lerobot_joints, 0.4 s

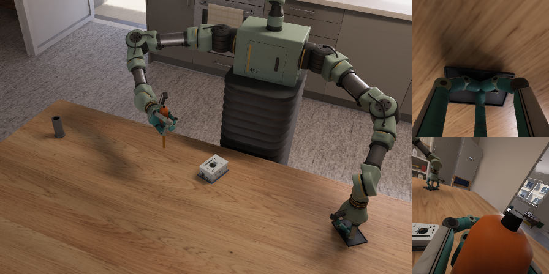R joints 80 72 -114 109 45 39 103, 516 -235 219, 61 79 2, 79 -60 -11, 0, tips 0 0 136, -14 -15 80, 1 -1 86. L joints 88 50 -122 63 -94 69 -115, 540 470 1, 0 0 -100, -26 -97 0, 1, tips 0 9 131, 7 -4 130, -8 -4 130. Torso joints 337. Base. Camera 1637 313 1158, -74 -27 -61, -37 93 4
{"right_j1.pos": 79.5, "right_j2.pos": 72.4, "right_j3.pos": -113.8, "right_j4.pos": 108.9, "right_j5.pos": 44.5, "right_j6.pos": 39.0, "right_j7.pos": 103.3, "right_grip.pos": 0, "right_thumb_x.pos": 0.0, "right_thumb_y.pos": 0.1, "right_thumb_z.pos": 135.8, "right_index_x.pos": -14.2, "right_index_y.pos": -15.2, "right_index_z.pos": 80.4, "right_middle_x.pos": 1.1, "right_middle_y.pos": -1.3, "right_middle_z.pos": 85.7, "left_j1.pos": 87.6, "left_j2.pos": 50.1, "left_j3.pos": -122.3, "left_j4.pos": 63.2, "left_j5.pos": -93.8, "left_j6.pos": 69.3, "left_j7.pos": -114.8, "left_grip.pos": 1, "left_thumb_x.pos": 0.0, "left_thumb_y.pos": 9.0, "left_thumb_z.pos": 130.8, "left_index_x.pos": 7.0, "left_index_y.pos": -3.7, "left_index_z.pos": 130.4, "left_middle_x.pos": -7.6, "left_middle_y.pos": -4.3, "left_middle_z.pos": 130.3, "t1.pos": 337.5, "forward.pos": 0.0, "left.pos": 0.0, "turn_left.pos": 0.0}

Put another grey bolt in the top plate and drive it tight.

{"right_j1.pos": 79.9, "right_j2.pos": 72.4, "right_j3.pos": -114.0, "right_j4.pos": 108.9, "right_j5.pos": 44.2, "right_j6.pos": 38.7, "right_j7.pos": 103.9, "right_grip.pos": 1, "right_thumb_x.pos": 0.0, "right_thumb_y.pos": 0.2, "right_thumb_z.pos": 135.7, "right_index_x.pos": 18.8, "right_index_y.pos": 1.8, "right_index_z.pos": 21.4, "right_middle_x.pos": -13.4, "right_middle_y.pos": 12.7, "right_middle_z.pos": 19.7, "left_j1.pos": 89.6, "left_j2.pos": 50.9, "left_j3.pos": -122.7, "left_j4.pos": 64.9, "left_j5.pos": -94.5, "left_j6.pos": 70.7, "left_j7.pos": -114.5, "left_grip.pos": 0, "left_thumb_x.pos": 0.0, "left_thumb_y.pos": 6.6, "left_thumb_z.pos": 129.7, "left_index_x.pos": 2.8, "left_index_y.pos": -1.3, "left_index_z.pos": 127.7, "left_middle_x.pos": -3.5, "left_middle_y.pos": -1.8, "left_middle_z.pos": 127.6, "t1.pos": 337.5, "forward.pos": -0.1, "left.pos": 0.0, "turn_left.pos": 0.0}
